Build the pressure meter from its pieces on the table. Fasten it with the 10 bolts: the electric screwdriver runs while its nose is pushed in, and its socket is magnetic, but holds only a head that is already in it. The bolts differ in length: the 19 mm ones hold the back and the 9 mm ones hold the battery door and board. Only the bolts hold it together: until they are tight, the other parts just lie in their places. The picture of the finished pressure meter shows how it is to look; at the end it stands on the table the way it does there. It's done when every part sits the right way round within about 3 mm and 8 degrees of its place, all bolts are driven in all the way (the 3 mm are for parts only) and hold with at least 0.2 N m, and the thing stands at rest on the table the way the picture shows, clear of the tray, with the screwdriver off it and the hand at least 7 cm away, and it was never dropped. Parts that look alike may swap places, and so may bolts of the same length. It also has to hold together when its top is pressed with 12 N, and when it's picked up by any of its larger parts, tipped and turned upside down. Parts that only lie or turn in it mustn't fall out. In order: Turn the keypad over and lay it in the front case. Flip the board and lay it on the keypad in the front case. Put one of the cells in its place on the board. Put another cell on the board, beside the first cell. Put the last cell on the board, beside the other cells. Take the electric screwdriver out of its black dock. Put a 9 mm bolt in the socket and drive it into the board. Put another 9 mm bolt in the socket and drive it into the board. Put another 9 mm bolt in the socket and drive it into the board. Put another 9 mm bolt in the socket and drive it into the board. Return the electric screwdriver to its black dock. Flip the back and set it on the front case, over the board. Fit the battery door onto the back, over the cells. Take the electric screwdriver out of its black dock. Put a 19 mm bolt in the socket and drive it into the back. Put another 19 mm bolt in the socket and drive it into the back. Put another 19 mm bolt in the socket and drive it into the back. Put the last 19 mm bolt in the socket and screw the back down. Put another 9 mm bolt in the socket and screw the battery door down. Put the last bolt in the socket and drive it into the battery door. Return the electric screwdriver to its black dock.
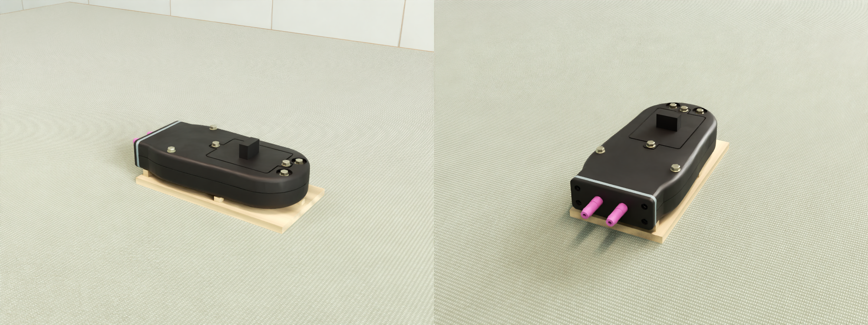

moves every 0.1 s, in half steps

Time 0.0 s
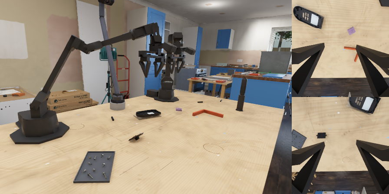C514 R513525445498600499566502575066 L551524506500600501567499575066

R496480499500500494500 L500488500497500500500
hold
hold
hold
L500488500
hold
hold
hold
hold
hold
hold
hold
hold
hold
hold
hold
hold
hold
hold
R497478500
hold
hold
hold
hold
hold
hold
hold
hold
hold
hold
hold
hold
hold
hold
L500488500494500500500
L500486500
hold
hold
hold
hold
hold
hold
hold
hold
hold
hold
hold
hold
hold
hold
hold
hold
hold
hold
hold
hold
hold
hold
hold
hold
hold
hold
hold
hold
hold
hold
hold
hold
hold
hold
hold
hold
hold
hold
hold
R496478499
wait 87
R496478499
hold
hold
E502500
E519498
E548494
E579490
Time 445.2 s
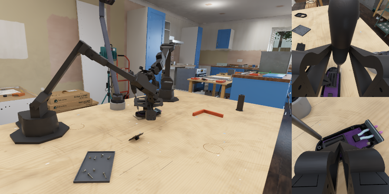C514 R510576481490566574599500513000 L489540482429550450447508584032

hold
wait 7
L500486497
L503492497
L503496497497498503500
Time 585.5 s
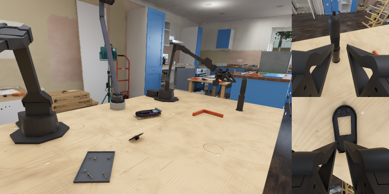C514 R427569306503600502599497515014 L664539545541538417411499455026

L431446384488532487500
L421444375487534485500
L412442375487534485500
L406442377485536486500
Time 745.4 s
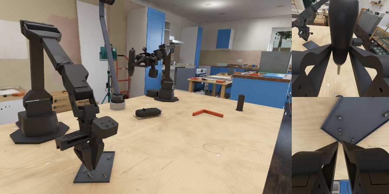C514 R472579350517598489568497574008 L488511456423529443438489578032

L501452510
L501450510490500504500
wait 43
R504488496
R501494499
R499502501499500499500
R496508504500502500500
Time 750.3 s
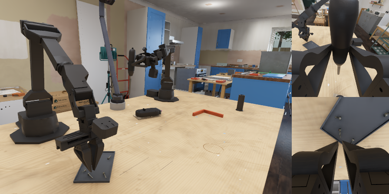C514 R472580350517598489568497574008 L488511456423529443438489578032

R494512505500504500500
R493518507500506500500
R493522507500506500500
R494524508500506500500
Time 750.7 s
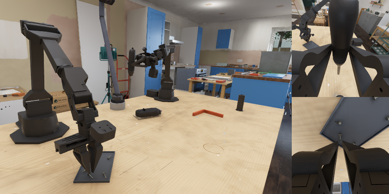C514 R471583351516598489570497572008 L488511456423529443438489578032

R495522507500506500500
R497518505
R498514504
hold
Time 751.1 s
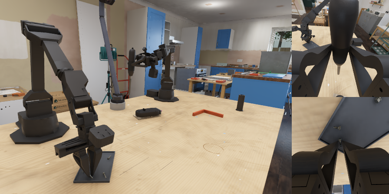C514 R470585352515598489571497570008 L488511456423529443438489578032

R501506501
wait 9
R504490496497500497500
R507476493496500496492
R509474492495500494500
R509472492
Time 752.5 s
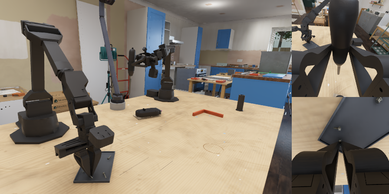C514 R470586352516598488571497570003 L488511456423529443438489578032

hold
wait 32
R510470491
R512462489493498493500
R515448489
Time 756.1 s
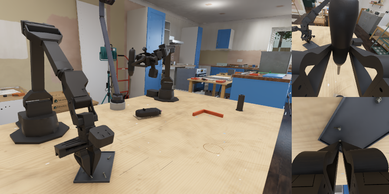C514 R470585352515598489571497570002 L488511456423529443438489578032

R515430489
R517416501492492494500
R514410519492484500500
R511418549491470505500
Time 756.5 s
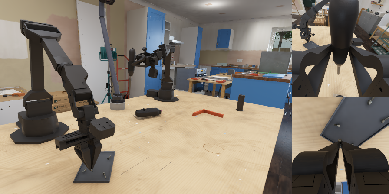C514 R471581353515598489570497571002 L488511456423529443438489578032

R505434581492458512500
R497452607492446518500
R486472625492436524500
R477482630489430526500
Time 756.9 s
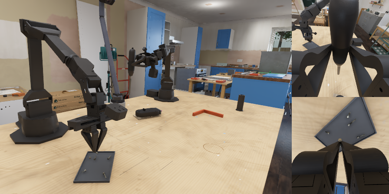C514 R470574368507599490549505587002 L488511456423529443438489578032

R472484624487426528500
R464484616486426526500
R459482604486426526500
R454482595483428526500
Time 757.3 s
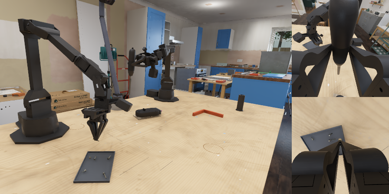C514 R466574384497599486515514598002 L488511456423529443438489578032

R450480585482428524500
R448480576482428524500
R444480566480428523500
R443482556479428524500
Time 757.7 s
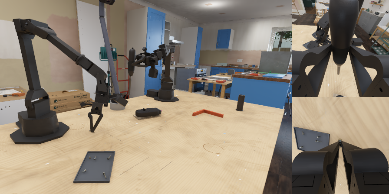C514 R457573399488596473470522593002 L488511456423529443438489578032

R443482548477428523500
R451482541475428523500
R463480536473426521500
R481480536470424521500
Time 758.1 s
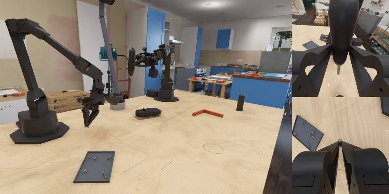C514 R449572406488590457435526571002 L488511456423529443438489578032

R499480538468422524500
R519480545465420524500
R537478556462420523500
R547474568461418519500
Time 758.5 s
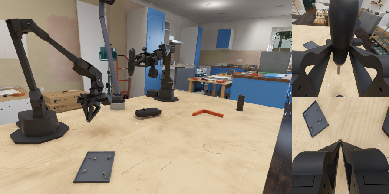C514 R450569412499580439409524533002 L488511456423529443438489578032

R554468581461418516500
R552466591460418512500
R545466599457420509500
R538466608456422507500
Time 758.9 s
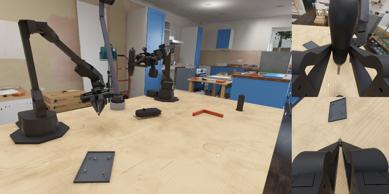C514 R456565424521566428402517487002 L488511456423529443438489578032

R532466619454422503500
R527466626456424502500
R521466631459426496500
R525466630463436495500
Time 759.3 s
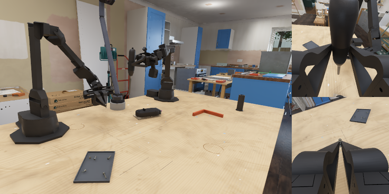C514 R460561441549550429416506446002 L488511456423529443438489578032

R535470629472448493500
R556478619481462493500
R578486602490476495500
R592490576
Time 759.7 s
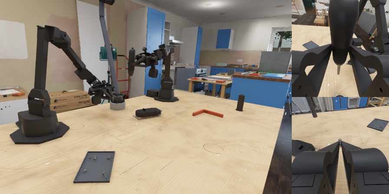C514 R465559457565540436430500428002 L488511456423529443438489578032

R596494551
R591494524502498496500
R576496501
R562496485
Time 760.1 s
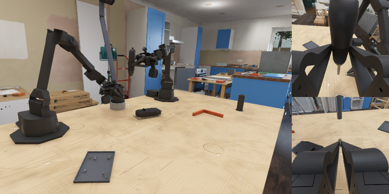C514 R480559464568539437433499426002 L488511456423529443438489578032

R547498474499498499500
R535500474
R525500477
R515500484
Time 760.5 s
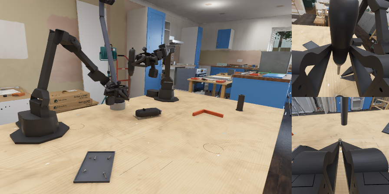C514 R486559461568538438433499426002 L488511456423529443438489578032

R509498489
R504494496
R504486502503500497500
R504482502
R504482502504500496500
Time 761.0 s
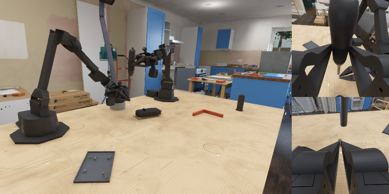C514 R487560460568538438433498426002 L488511456423529443438489578032

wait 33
L501452510
L504450513491500505500
L508448517491500508500
L512446519491500511500
L517448522491500511500
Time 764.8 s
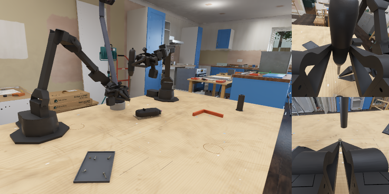C514 R487559459568538438433498426002 L488512456422528443439488578032

L523448523491500514500
L524448524489500515500
L524448521488500516500
L521448521489500515500
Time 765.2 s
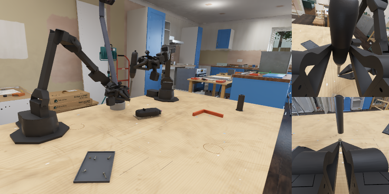C514 R487559459568538438433498426002 L491514457421525444440485578032

L517448519
L514446519491498511500
L510442518
L508440517
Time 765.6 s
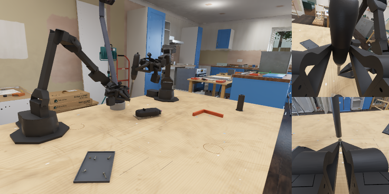C514 R487559459568538438433498426002 L493516458421523444440482578032

L505436517487500506500
hold
hold
hold
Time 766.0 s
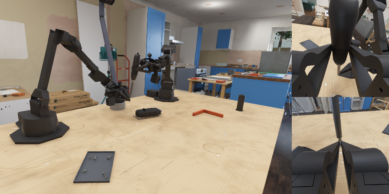C514 R487559459568538438433498426002 L493516458420522444440483578032

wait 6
L506440513
L507450510491498505500
L507462507493498504500
L505474503496498504500
L504482502
L504492499499498501500
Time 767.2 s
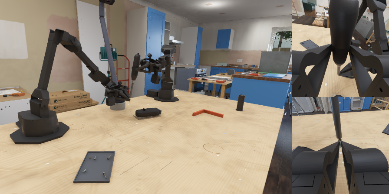C514 R487559459568538438433498426002 L493517458420522444440483578032

R504482502503500495500 L501498499
R504480502 L499498499
R506478500503498495500 L496492501500502503500
R506472500503494492500 L491486502497506503500
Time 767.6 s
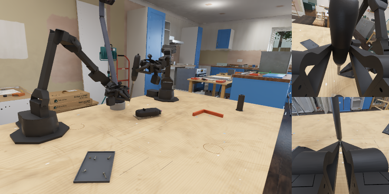C514 R487559459568538438433499426002 L493517457421522443440483578032

R506470500503486492500 L488482505494514503500
R507468499505476490500 L486482505492526500500
R507466499508466491500 L487480506490536501500
R509466498509458489500 L487480506487544501500
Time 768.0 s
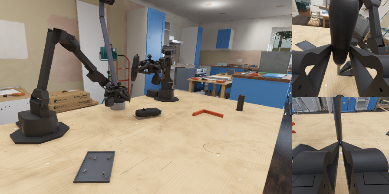C514 R487560459572538442438498421002 L492518458417522449446484582032

R509466498508452488500 L488480508489548502500
R510466499508450488500 L488482508489550502500
R508466500506448489500 L488482511489550502500
R508466500506448489500 L488482511489550502500
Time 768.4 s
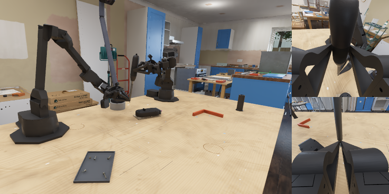C514 R488559459586537465462501408002 L491517459406520473470489595032

R508466500506450489500 L488482511489550499500
R507466502506452489500 L488482511489548499500
R505468503505460490500 L487482512489540499500
R504472502503470492500 L482480513489530497500
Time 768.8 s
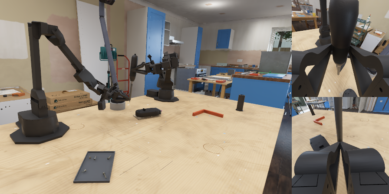C514 R488558459593536488486504401000 L490517460402520496495492600032

R503474500505482493500 L478478514489520494500
R502476496 L475476517491512492500
R502478493506498495500 L473460521489506494500
R502478490 L479436527487504498500
